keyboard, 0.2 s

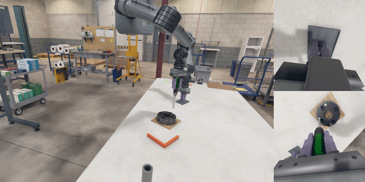R 272 301 938, 0 100 1, -95 0 -30, 28. L 442 531 1268, 0 100 0, 61 0 -80, 10. Base. Camera 549, 1 34 94, 100 -4 0

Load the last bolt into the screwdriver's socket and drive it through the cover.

R> x28 L> f3
